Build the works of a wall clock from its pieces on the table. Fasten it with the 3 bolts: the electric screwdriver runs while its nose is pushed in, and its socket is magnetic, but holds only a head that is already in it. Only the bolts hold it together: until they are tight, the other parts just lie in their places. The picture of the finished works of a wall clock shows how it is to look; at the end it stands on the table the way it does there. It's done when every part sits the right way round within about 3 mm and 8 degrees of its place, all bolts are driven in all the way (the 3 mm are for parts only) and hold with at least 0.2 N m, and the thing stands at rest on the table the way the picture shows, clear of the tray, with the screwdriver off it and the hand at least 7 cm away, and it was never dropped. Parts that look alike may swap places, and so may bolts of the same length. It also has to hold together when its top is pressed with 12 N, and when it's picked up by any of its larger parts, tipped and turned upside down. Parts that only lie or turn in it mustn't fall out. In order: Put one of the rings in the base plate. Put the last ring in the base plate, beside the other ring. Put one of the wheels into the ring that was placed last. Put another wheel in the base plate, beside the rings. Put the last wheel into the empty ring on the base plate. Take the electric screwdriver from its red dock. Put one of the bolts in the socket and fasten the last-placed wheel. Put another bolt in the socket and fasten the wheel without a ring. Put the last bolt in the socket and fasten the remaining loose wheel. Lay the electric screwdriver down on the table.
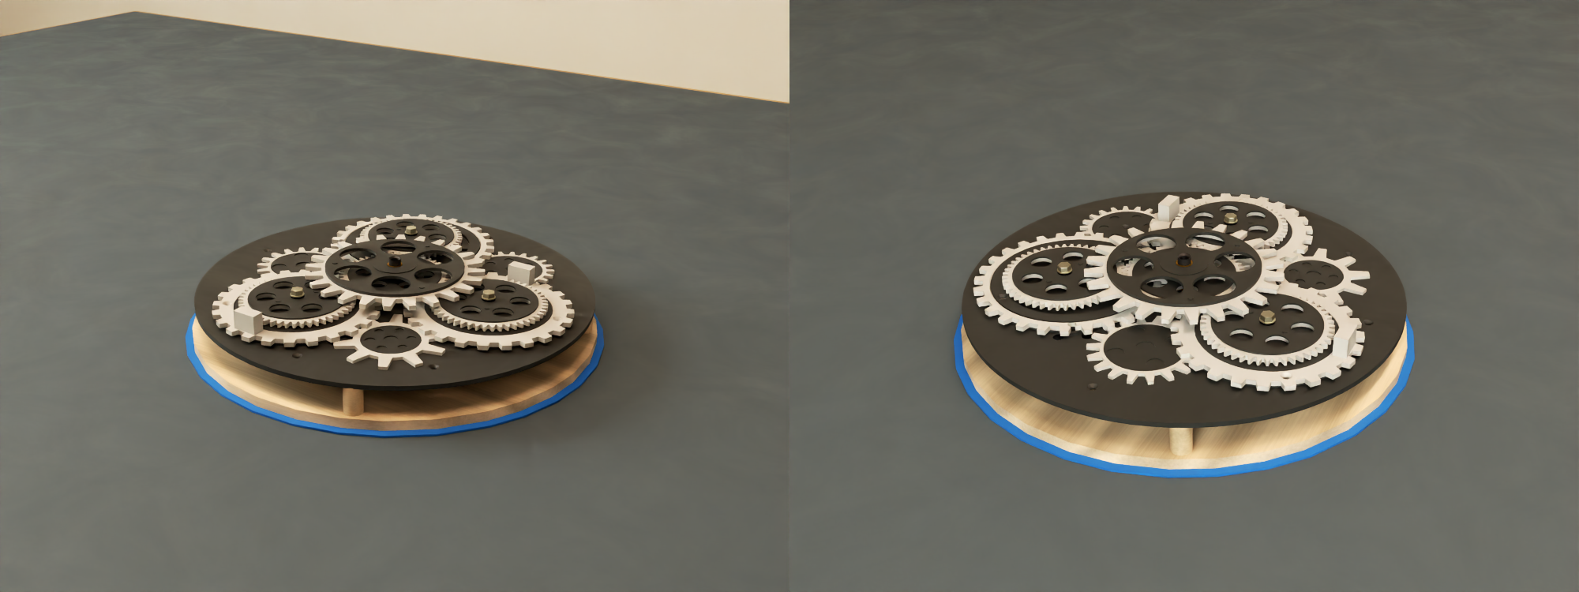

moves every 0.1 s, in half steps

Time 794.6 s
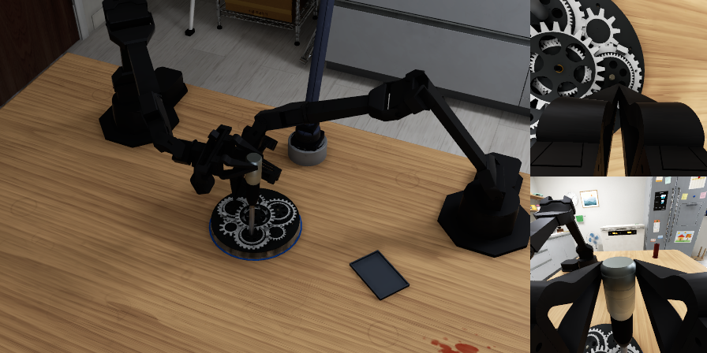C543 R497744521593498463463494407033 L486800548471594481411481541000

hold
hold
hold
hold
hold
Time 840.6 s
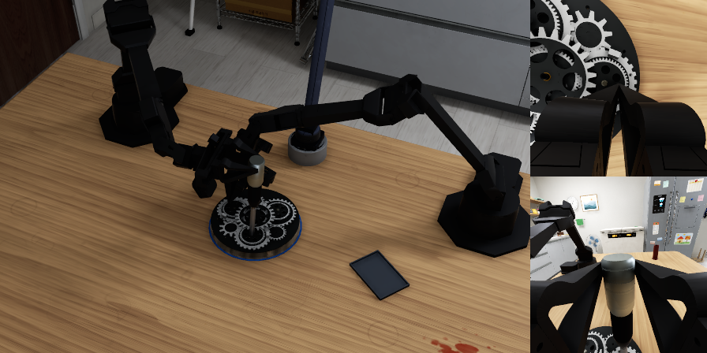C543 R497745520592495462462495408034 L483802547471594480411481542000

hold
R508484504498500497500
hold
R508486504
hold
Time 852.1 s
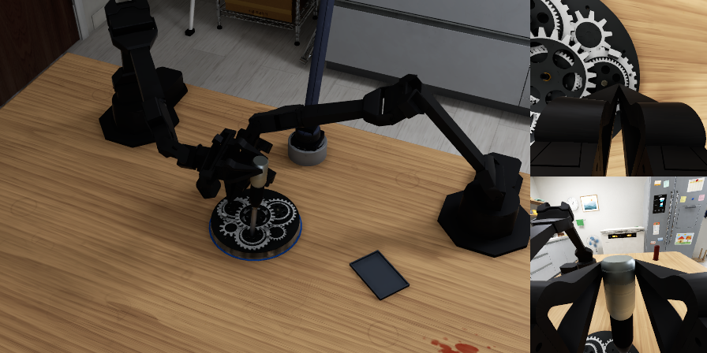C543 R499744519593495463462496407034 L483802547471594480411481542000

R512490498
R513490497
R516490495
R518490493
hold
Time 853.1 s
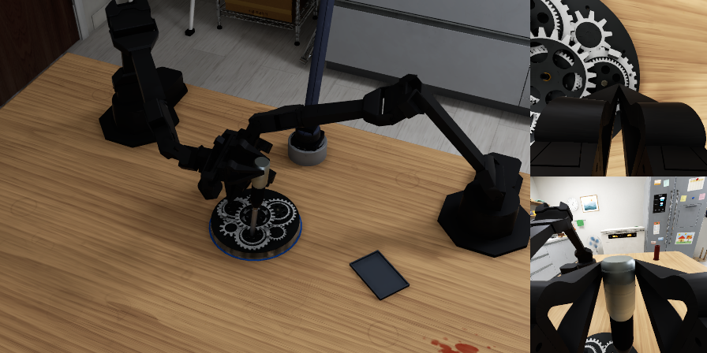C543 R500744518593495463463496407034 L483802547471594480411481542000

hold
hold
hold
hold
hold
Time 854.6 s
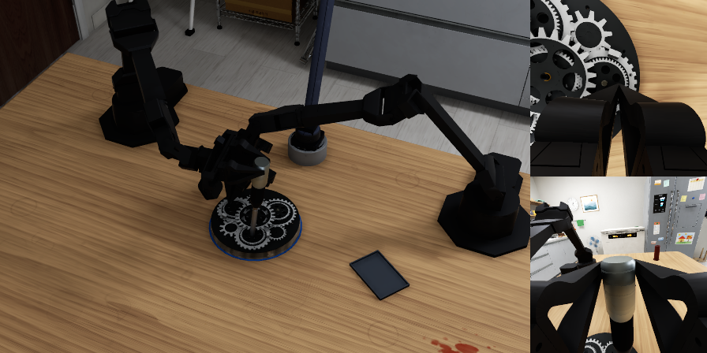C543 R501744518593495463463496407034 L483802547471594480411482542000

hold
hold
hold
hold
hold
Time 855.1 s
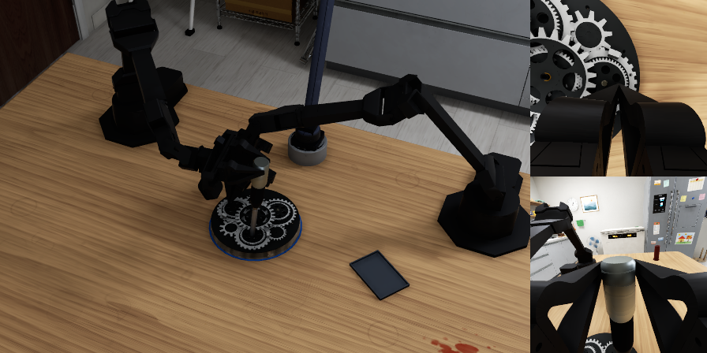C543 R500744518593495463463496407034 L483802547471594480411482542000

hold
hold
hold
hold
hold
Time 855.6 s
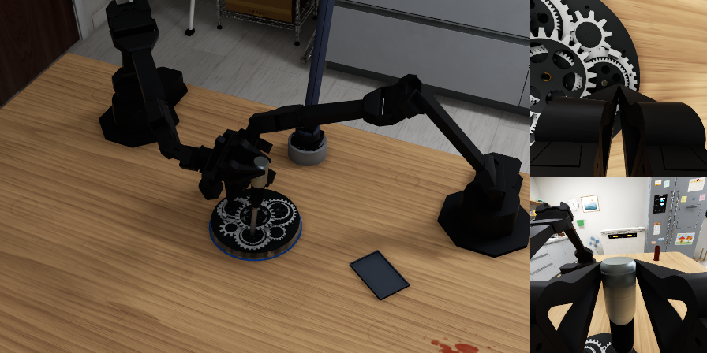C543 R501744518593495463463496407034 L483802547471594480411482542000

hold
R507492497
hold
hold
hold
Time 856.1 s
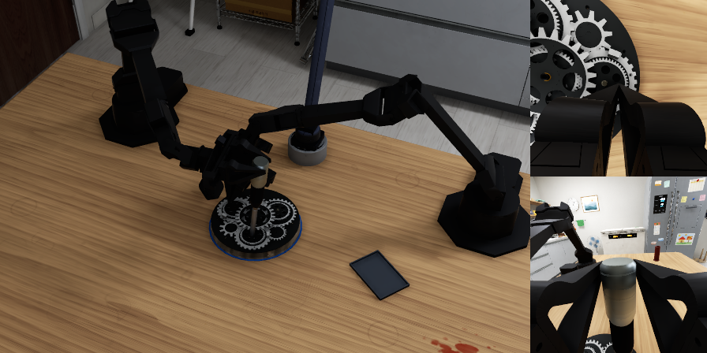C543 R501744518593495463463496407034 L483802547471594481411482542000

hold
hold
hold
hold
hold
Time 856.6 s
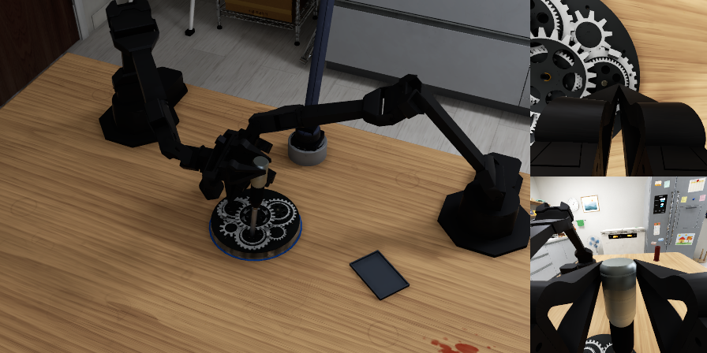C543 R501744518593495463463496407034 L483802547471594481411482542000

hold
hold
hold
hold
hold
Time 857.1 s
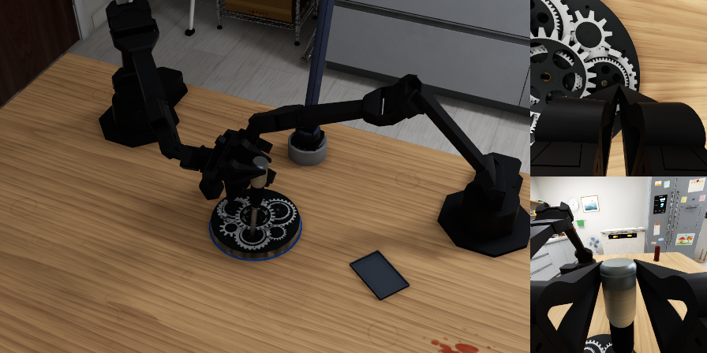C543 R501744518593495463463496407034 L483802547471594481411482542000

hold
hold
hold
hold
hold
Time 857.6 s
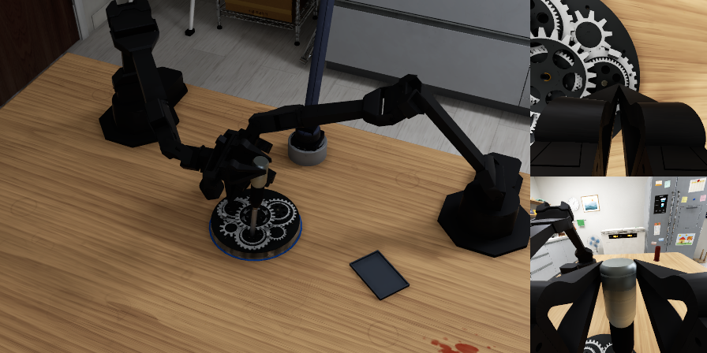C543 R501744518593495463463495407034 L483802547471594481411482542000

hold
hold
R505492496
R506492495
hold
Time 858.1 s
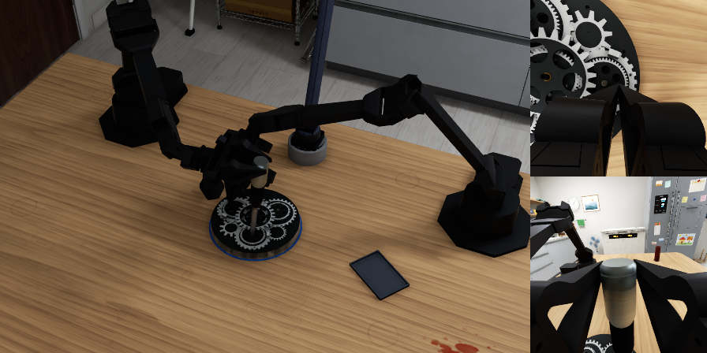C543 R501744518593495463463495407034 L483802547471594481411482542000

R508492494
R509494493
hold
hold
hold
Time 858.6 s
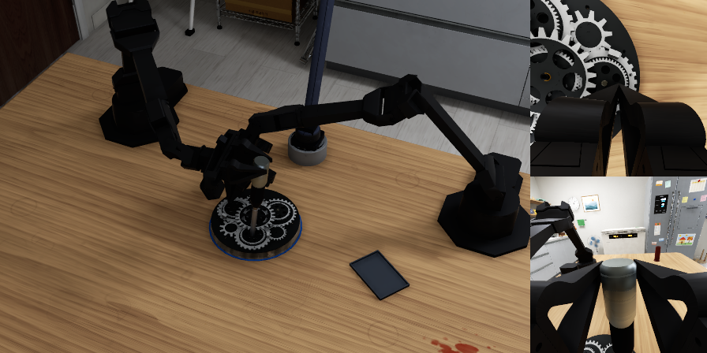C543 R502744518593495464463495407034 L483802547472594481411482542000

hold
hold
hold
hold
hold
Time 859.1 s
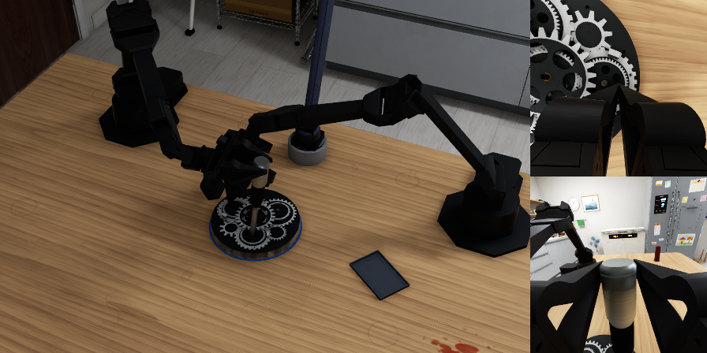C543 R502744518593495463463495407034 L483802547472594481411482542000

hold
hold
hold
hold
hold
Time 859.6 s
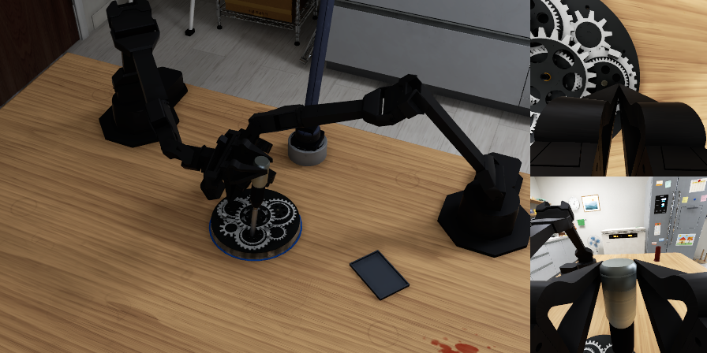C543 R502744518593495464463495407034 L483802547472594481411482542000

R507492492
hold
hold
hold
hold
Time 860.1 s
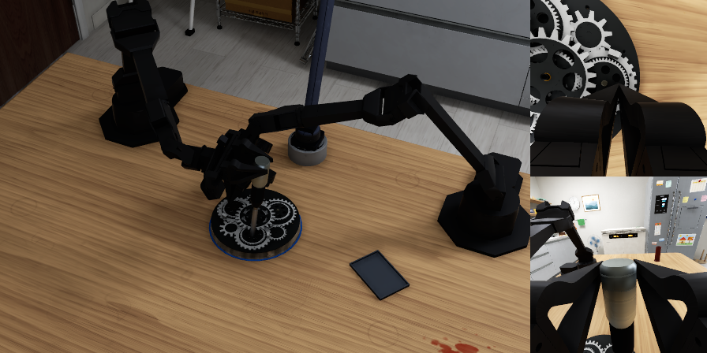C543 R502744518593495464464495407034 L483802547472594481411482542000

hold
hold
hold
hold
hold
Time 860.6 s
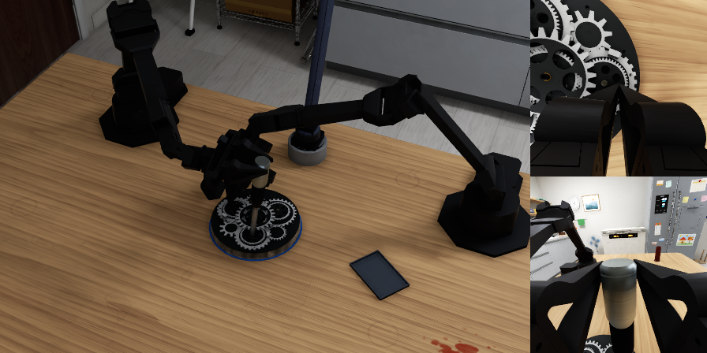C543 R502744518593495464464495407034 L483802547472594481411482542000

hold
hold
hold
hold
hold
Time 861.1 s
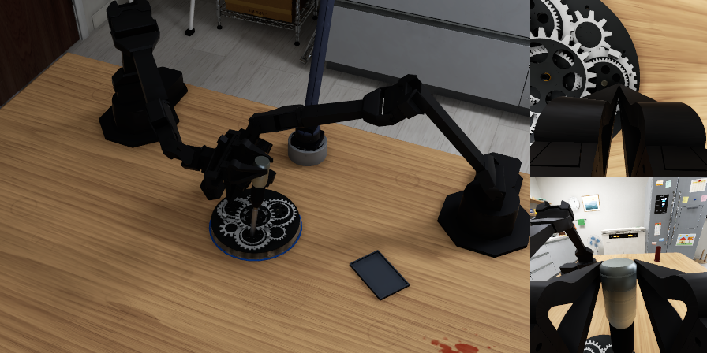C543 R502744518593495464463495407034 L483802547472594481411482542000

hold
hold
hold
hold
hold
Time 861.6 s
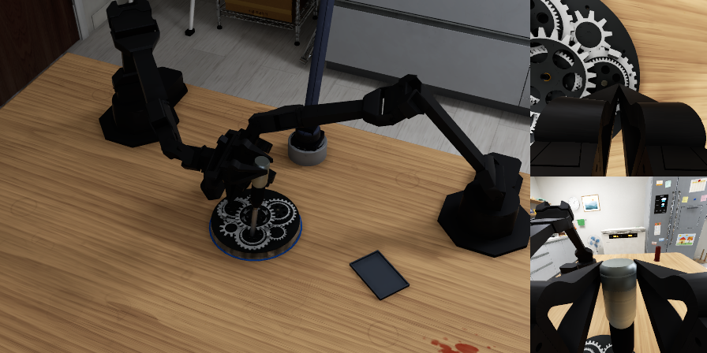C543 R502744518593495464463495407034 L483802547472594481411482542000

hold
hold
hold
hold
hold
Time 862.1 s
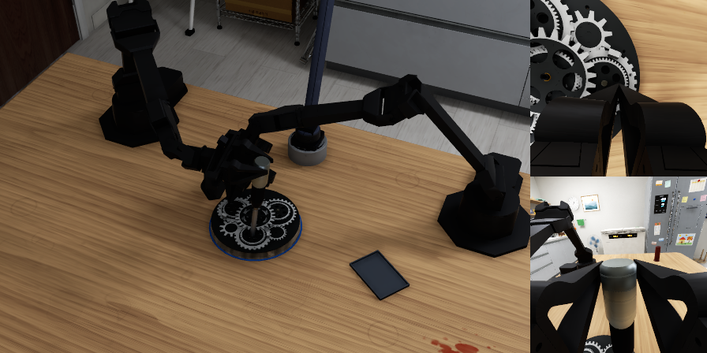C543 R502744518593495463463495407034 L483802547472594481411482542000

hold
hold
hold
hold
hold
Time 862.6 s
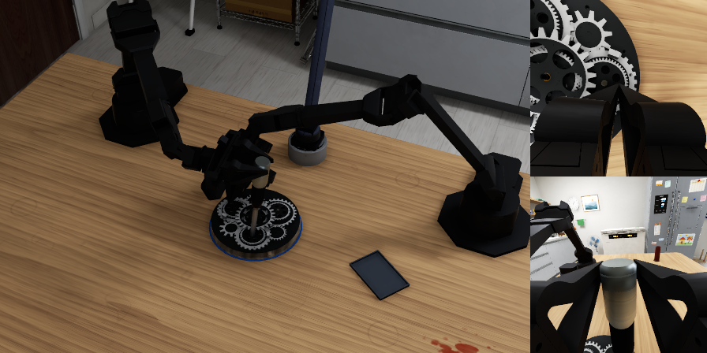C543 R502744518593495463463495407034 L483802547472594481411482542000

hold
hold
hold
hold
hold
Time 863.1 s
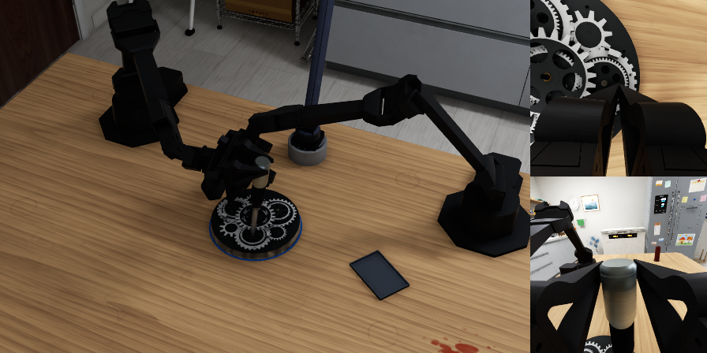C543 R502744518593495463463495407034 L483802547472594481411482542000

hold
hold
hold
hold
hold
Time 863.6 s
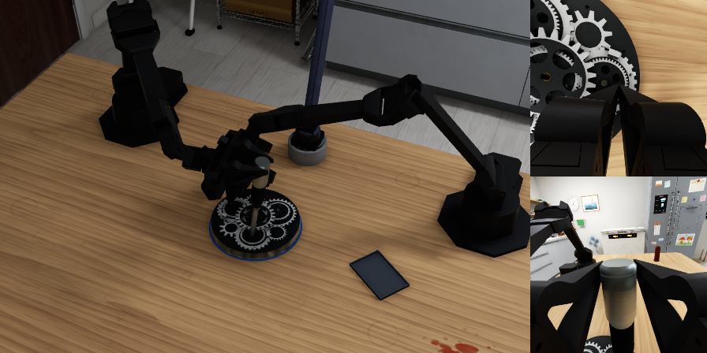C543 R502744518593495463463495407034 L483802547472594481411482542000

hold
hold
hold
hold
hold
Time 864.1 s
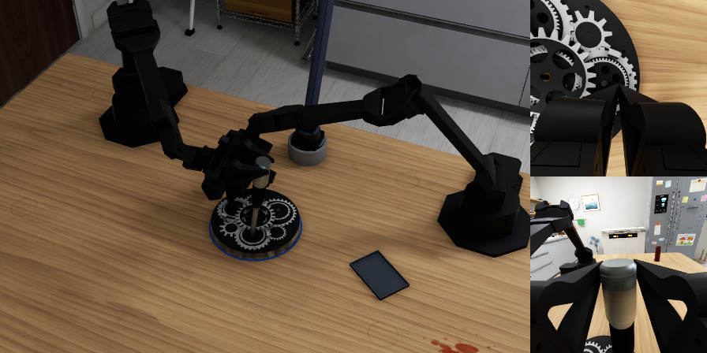C543 R503744518593495464463495407034 L483802547472594481411482542000

hold
hold
hold
hold
hold
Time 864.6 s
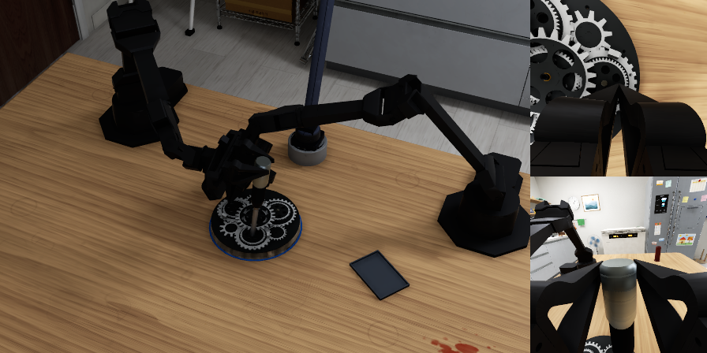C543 R503744518593495464463495407034 L483802547472594481411482542000

hold
R501492494
hold
hold
hold
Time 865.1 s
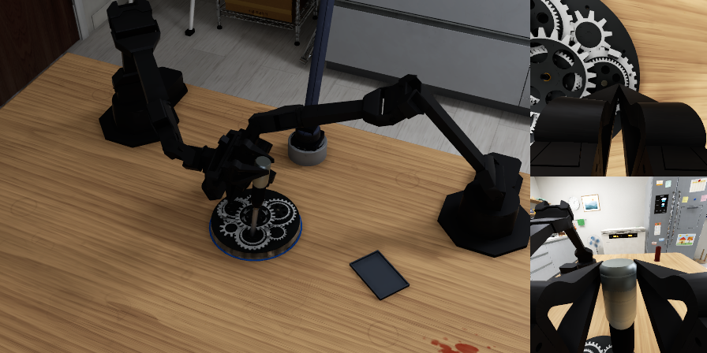C543 R503744518593495464463495407034 L483802547472594481411482542000

hold
hold
hold
hold
hold
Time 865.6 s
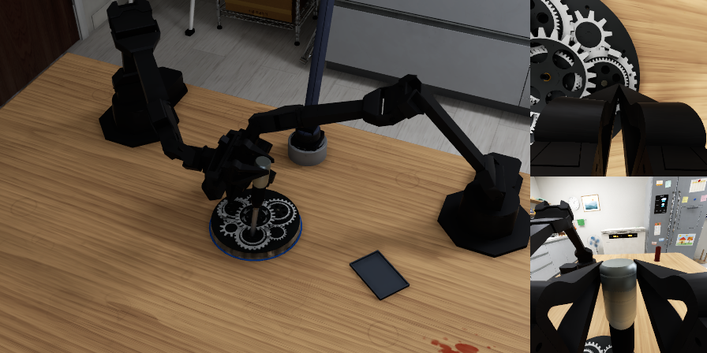C543 R503744518593495464463495407034 L483802547472594481411482542000

hold
hold
hold
hold
hold
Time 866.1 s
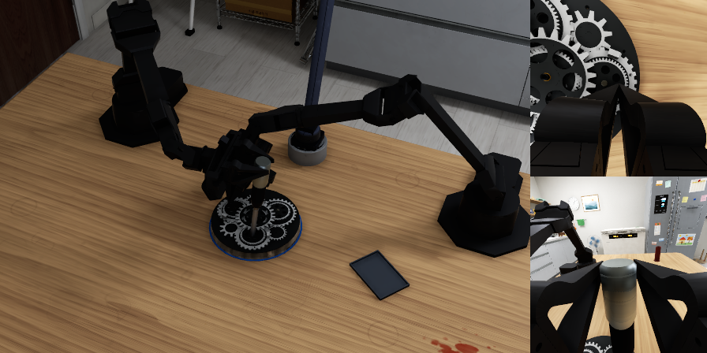C543 R503744518593495464463495407034 L483802547472594481411482542000

hold
hold
hold
hold
hold
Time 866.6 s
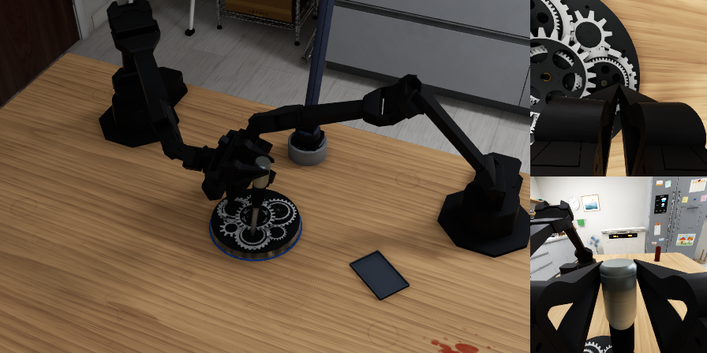C543 R503744518593495464463495407034 L483802547472594481411482542000

hold
hold
hold
hold
hold
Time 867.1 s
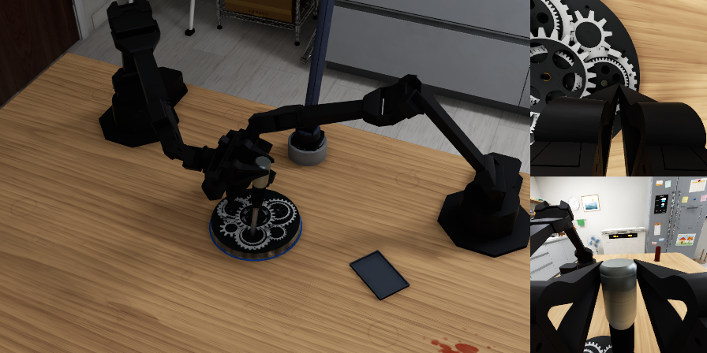C543 R503744518593495464463495407034 L483802547472594481411482542000

hold
hold
hold
hold
hold
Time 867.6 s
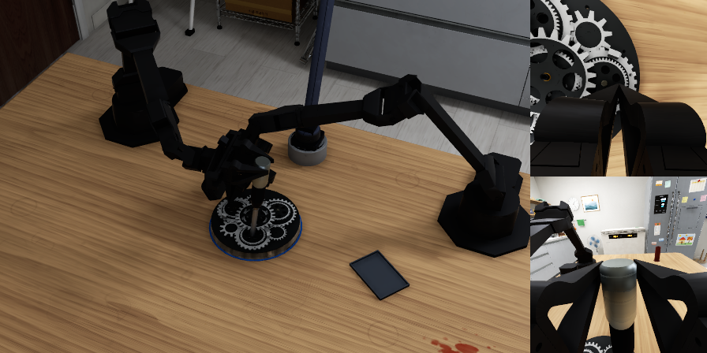C543 R502744518593495463463495407034 L483802547472594481411482542000

hold
hold
R503492495500502500500
R506494495500502503500
hold
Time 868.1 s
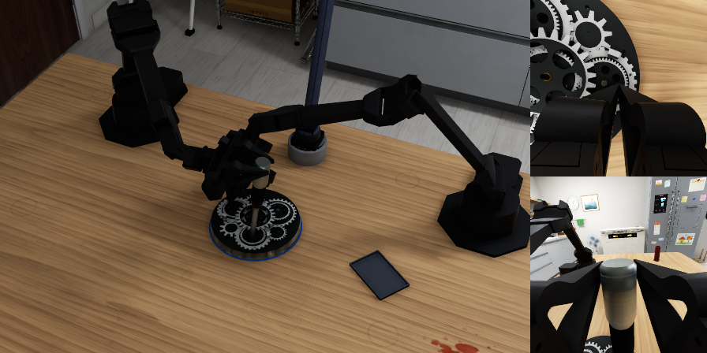C543 R503744518593495463463495407034 L483802547472594481411482542000

R507492492501502504500
R507492492502502503500
R509492495502500506500
hold
hold
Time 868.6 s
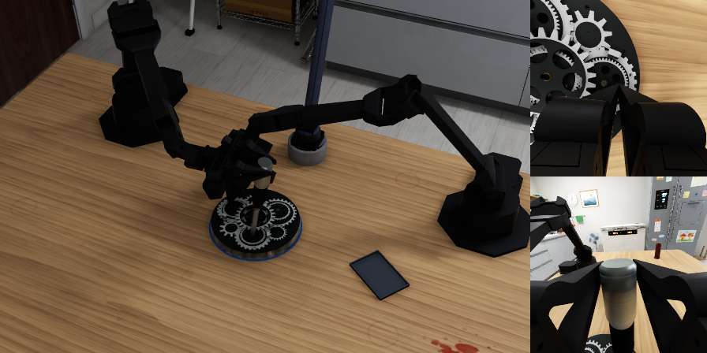C543 R504745517593498463463495407034 L483802547472594481411482542000

R502492493
hold
hold
R503490495
hold
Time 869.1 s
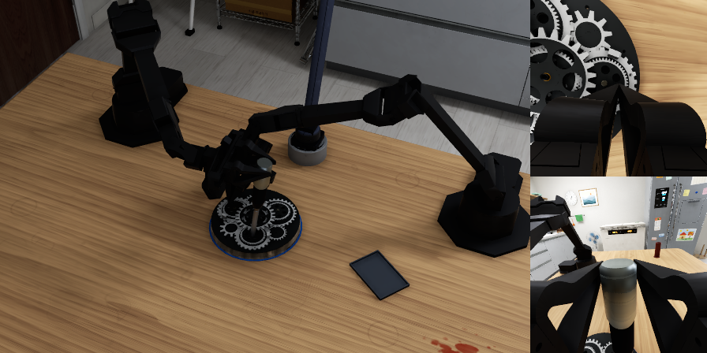C543 R504745517593499463463496407034 L483802547472594481411482542000

hold
hold
hold
hold
hold
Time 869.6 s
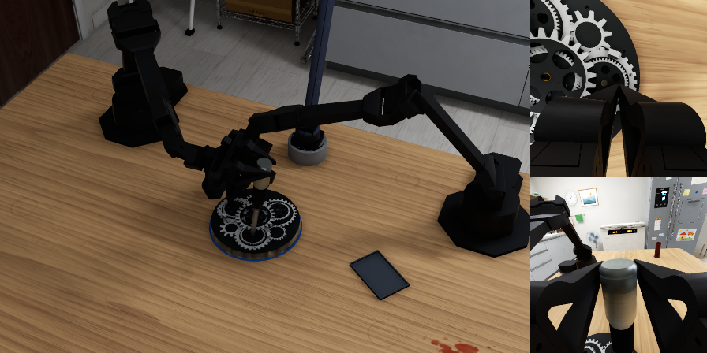C543 R504745517593499463463496407034 L483802547472594481411482542000

hold
L536598497501496476500
hold
hold
hold
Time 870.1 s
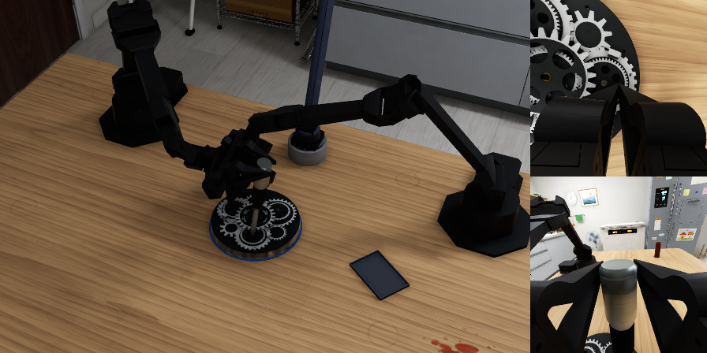C543 R504745517593499463463496407034 L483802547472594481411482542000

hold
hold
hold
hold
hold
